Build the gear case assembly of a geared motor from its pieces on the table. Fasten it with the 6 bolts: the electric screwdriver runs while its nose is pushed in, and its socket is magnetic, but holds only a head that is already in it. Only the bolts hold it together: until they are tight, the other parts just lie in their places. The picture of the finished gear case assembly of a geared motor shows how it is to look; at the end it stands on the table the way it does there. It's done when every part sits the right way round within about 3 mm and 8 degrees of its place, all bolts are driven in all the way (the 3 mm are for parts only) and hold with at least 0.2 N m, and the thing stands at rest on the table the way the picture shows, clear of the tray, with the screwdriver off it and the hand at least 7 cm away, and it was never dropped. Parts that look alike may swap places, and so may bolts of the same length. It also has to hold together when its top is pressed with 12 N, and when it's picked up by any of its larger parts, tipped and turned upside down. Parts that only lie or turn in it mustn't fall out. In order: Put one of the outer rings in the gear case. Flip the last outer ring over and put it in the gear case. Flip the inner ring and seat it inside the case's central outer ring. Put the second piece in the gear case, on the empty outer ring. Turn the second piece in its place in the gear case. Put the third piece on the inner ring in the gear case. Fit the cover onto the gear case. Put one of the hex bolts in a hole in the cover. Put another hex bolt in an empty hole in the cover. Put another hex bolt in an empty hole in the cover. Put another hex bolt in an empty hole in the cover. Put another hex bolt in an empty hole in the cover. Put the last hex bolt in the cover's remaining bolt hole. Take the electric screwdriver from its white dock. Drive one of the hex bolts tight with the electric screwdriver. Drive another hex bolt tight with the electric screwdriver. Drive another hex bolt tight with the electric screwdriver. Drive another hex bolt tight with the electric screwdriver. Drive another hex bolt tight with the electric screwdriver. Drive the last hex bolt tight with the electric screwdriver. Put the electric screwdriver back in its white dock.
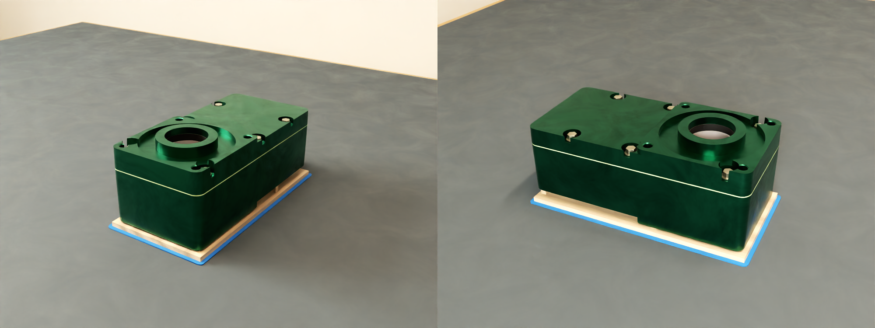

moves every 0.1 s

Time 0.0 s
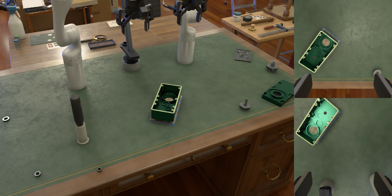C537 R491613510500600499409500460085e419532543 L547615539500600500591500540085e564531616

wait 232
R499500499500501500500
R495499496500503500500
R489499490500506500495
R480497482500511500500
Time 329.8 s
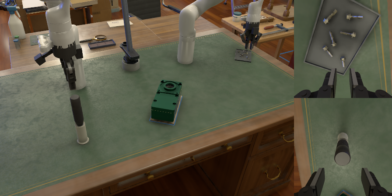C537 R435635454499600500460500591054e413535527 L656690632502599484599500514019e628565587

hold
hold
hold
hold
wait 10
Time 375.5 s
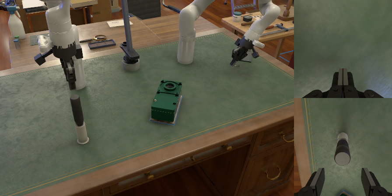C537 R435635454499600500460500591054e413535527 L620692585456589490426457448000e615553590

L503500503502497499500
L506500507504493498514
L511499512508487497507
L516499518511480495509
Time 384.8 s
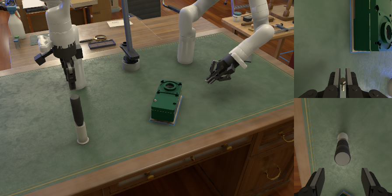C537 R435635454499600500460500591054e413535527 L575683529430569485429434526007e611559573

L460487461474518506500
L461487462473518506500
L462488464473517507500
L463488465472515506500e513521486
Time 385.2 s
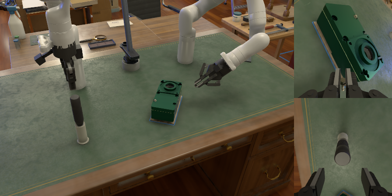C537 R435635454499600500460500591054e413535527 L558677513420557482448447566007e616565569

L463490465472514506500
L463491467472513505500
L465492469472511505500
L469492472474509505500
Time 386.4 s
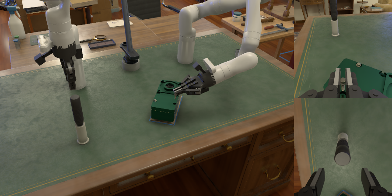C537 R435635454499600500460500591054e412535527 L534671491408533477476500597007e624585557

hold
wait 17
L500503500500500501500
L500508500499500502500
L501512500499500503500
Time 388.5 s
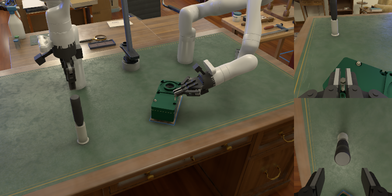C537 R435635454499600500460500591054e413535527 L534673491408531477476501597007e625587557

L501514500499500503500
L501512500
L500510500500500501500
L501507500
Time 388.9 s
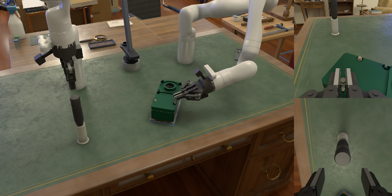C537 R435635454499600500460500591054e412535527 L534678491407528477476501597007e628593555

L500505501
L500503500
hold
L499502500e497500498
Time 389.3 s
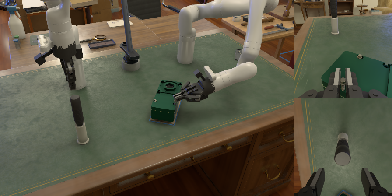C537 R435635454499600500460500591054e412535527 L534679491407528477476500597007e628595555

L498502500
hold
L499503500
L500504500
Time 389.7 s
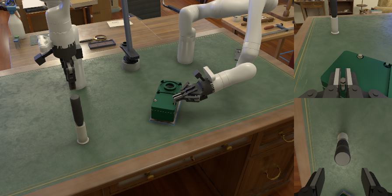C537 R435635454499600500460500591054e413535527 L534680491407528477476500597007e627595554

L501502500
hold
hold
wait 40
L501501500
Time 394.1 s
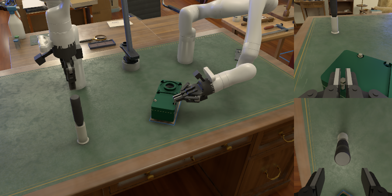C537 R435635454499600500460500591054e413535527 L534680491407528477476501597007e628595554

L501503500
L501505500
L501505501
L501504501
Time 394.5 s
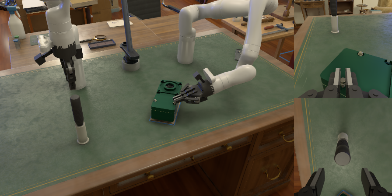C537 R435635454499600500460500591054e413535527 L534682491407528477476501597007e628597553

L501504500500500500514
L501503500500500500510
hold
hold
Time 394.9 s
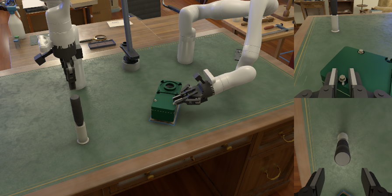C537 R435635454499600500460500591054e413535527 L534683491407528476476501597017e629598553

hold
hold
L500499500
L502494500
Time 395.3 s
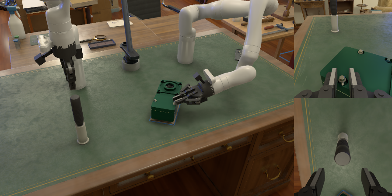C537 R435635454499600500460500591054e413535527 L534682491407528477476501597017e628598553

L505488501
L513484509504499498500
L521485521508499497500
L527491532512498496500
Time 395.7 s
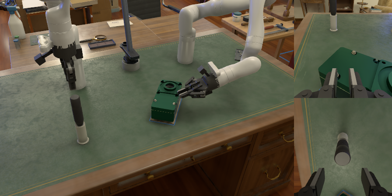C537 R435635454499600500460500591054e413535527 L541676496408532477474494596017e628589558

L529501541516497494500
L531505544518496493500e491465522
L534505545518496493500
L535504545518496493500
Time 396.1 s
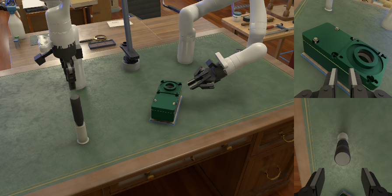C537 R435635454499600500460500591054e412535527 L555678515413546482467473590017e626575569

L535504545518495492500
L535504545518495492500
L536506545518494492500
L536506545518494492500
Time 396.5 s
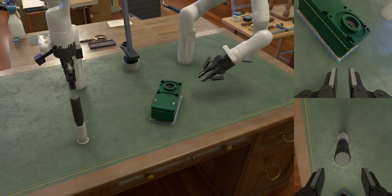C537 R435635454499600500460500591054e413535527 L569680534420559488455455577017e621564578

L535506546517494491503e485480512
L536505547517493491503
L534505548517493491503
L535504546516492490496
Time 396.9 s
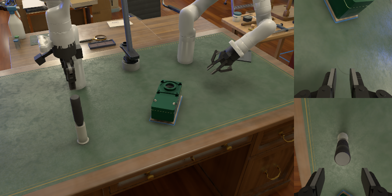C537 R435635454499600500460500591054e412535527 L584682554430571495441445559020e616556584

L534503545516492490500
L536504544516492490500
L535507545516492490500
L534507546515491489500
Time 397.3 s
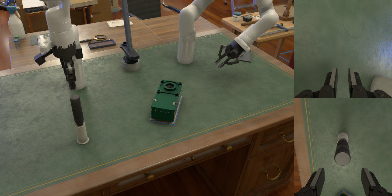C537 R435635454499600500460500591054e412535527 L599684573440580503426444538016e612552589

L533506547514490489500
L533505547514490489500e491494503
L533504547514490488500
L534504546513490488500
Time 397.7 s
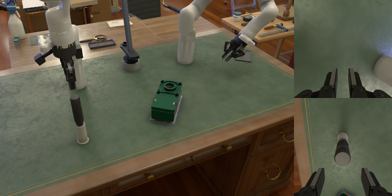C537 R435635454499600499460500591054e412535527 L612686593453587510414452515016e610549591

L536504546513490488500
L536505546513489488500
L537505546512489487500
L536506546511489487500
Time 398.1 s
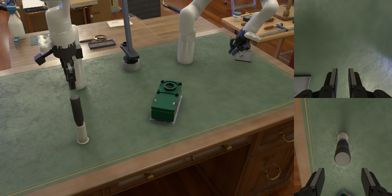C537 R435635454499600499460500591054e412535527 L627687613465592518406466492016e610549593

L536506544511489486503
L536505544511489486503e505505495
L536503544510489486503
L533502541509490487496
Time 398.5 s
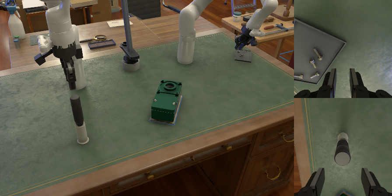C537 R435635454499600499460500591054e412535527 L642689631479594527405487472020e613551593

L530503537507491488500
L523503529505493490500
L515502520504496493500
L508501509
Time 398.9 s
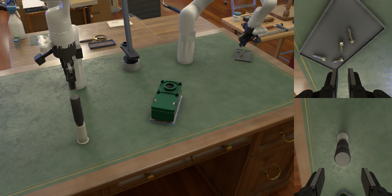C537 R435635454499600499460500591054e412535527 L650690642487594532407500463015e617552594

L503500503501500499500
hold
hold
hold
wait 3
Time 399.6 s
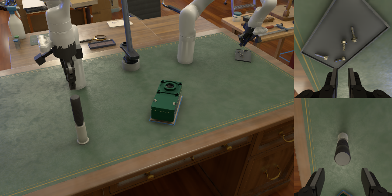C537 R435635454499600500460500591054e413535527 L650690643488594532407500463015e617553594

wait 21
L500501500500500500503
L500505499498500499500
L500509499495500498495
L500516498489500496500
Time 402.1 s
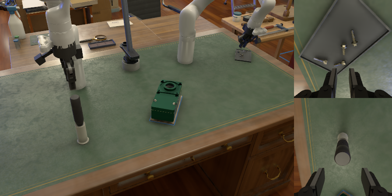C537 R435635454499600500460500591054e413535527 L650693642490596527407500464018e618553596

L500522497485500494500
L500523498488500495500
L501519498493500497500
L500514499
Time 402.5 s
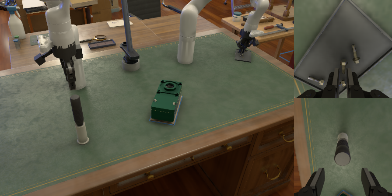C537 R435635454499600500460500592054e412535527 L650702641495599514407500463010e623553610

L499509501499500499500
L500505501
hold
hold
L500501500500500500495
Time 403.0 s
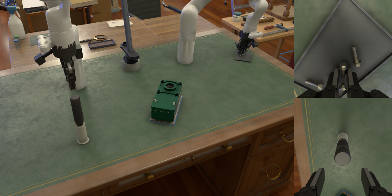C537 R435635454499600500460500591054e413535527 L650703642495599513407501464010e624554612

L500501500500500500495
L500501500500500500495
hold
hold
hold
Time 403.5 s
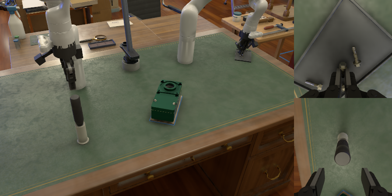C537 R435635454499600500460500591054e413535527 L650704641496599513407501464004e624554612

hold
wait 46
L501497500
L501494500
L505494501
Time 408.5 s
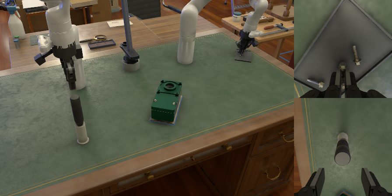C537 R435635454499600500460500591054e413535527 L651702641496599513407501464004e623553612

L507498503
L506503503
L502506502
L501506500
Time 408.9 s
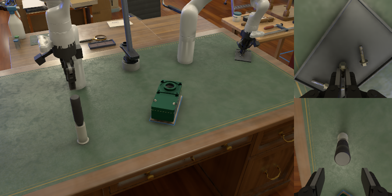C537 R435635454499600500460500591054e413535527 L653703642495599513407500464004e625554613

L501503501500500500505e503503497
L500502500
hold
hold
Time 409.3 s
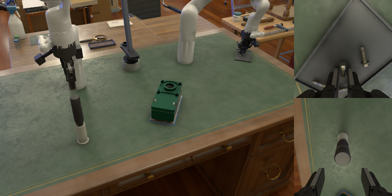C537 R435635454499600500460500591054e413535527 L653703642495599513407500464011e625555612

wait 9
L499501500
L499496500
L500489499500500500503
L504478493501500500500
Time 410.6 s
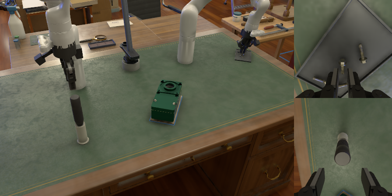C537 R435635454499600500460500591054e413535527 L653700642495599513407500463014e624553612

L506471487502500501500
L505474487503500501500
L503482491
L502491494
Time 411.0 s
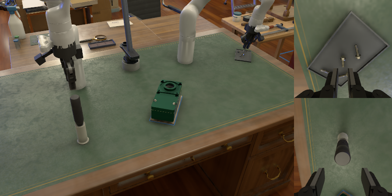C537 R435635454499600499460500591054e413535527 L655691638495599516407501464014e616549606

hold
L499501499501500501504
hold
L500500500500500500500
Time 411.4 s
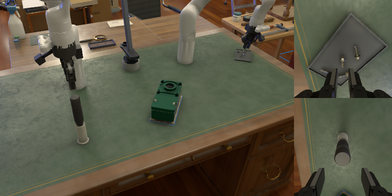C537 R435635454499600500460500591054e412535527 L655691637494598517407501464018e616549604

hold
L500500500500500500497
hold
hold
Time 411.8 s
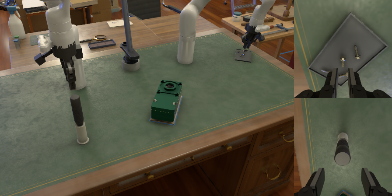C537 R435635454499600500460500591054e413535527 L655691637494598517407501464015e616549604

hold
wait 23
L500503499
L501508498
L501516497500499500500
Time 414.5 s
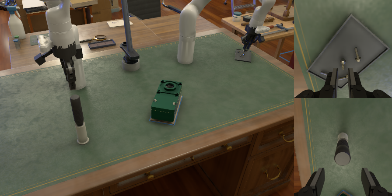C537 R435635454499600500460500591054e413535527 L655693637494598517407501463015e617550604

L502523496
L502525497
L501519499
L501511500
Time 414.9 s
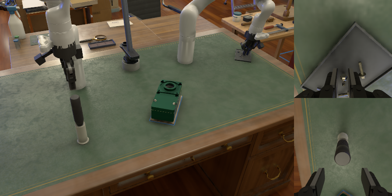C537 R435635454499600500460500591054e413535527 L656702636494598517407501463015e624555603

L500507500499500500500
L501504500
L500502500
L500501500
L500501500500500500493
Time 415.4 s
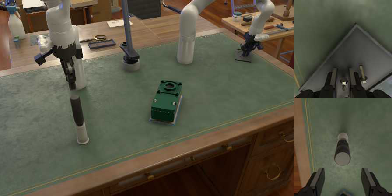C537 R435635454499600500460500591054e413535527 L656703636494599516407500463015e626556604

L500501500500500500493
L500501500500500500493
hold
hold
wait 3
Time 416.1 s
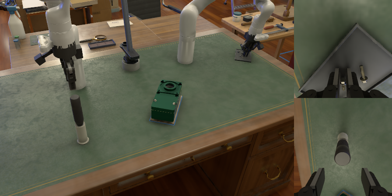C537 R435635454499600500460500591054e413535527 L656703636494599516407500463008e626556604

hold
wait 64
L499498500
L498492499
L494485495500502501500
